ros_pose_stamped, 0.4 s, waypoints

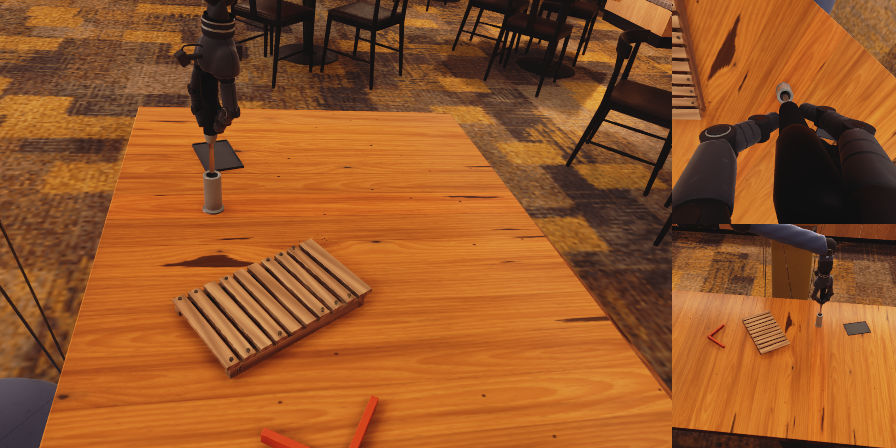R 579 208 216, -5 3 -100, -49 87 5, 10, tips 0 -15 174, 15 28 179, -15 7 173. Base. Camera 592 -812 708, 20 79 -58, 98 -18 10
pose: {position: {x: 0.5790, y: 0.2078, z: 0.2161}, orientation: {x: 0.252, y: -0.967, z: -0.019, w: 0.022}}
gripper: {position: 0.0097}
thumb: {thumb_x: 0.0000, thumb_y: -0.0146, thumb_z: 0.1739}
index: {index_x: 0.0152, index_y: 0.0283, index_z: 0.1794}
middle: {middle_x: -0.0152, middle_y: 0.0070, middle_z: 0.1735}
base: {forward: 0.0000, left: 0.0000, turn_left: 0.000}

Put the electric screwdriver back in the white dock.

pose: {position: {x: 0.5786, y: 0.2087, z: 0.1662}, orientation: {x: 0.250, y: -0.968, z: -0.015, w: 0.026}}
gripper: {position: 0.0001}
thumb: {thumb_x: 0.0000, thumb_y: 0.0013, thumb_z: 0.1664}
index: {index_x: 0.0152, index_y: 0.0034, index_z: 0.1711}
middle: {middle_x: -0.0152, middle_y: 0.0041, middle_z: 0.1718}
base: {forward: -0.0001, left: 0.0000, turn_left: 0.000}
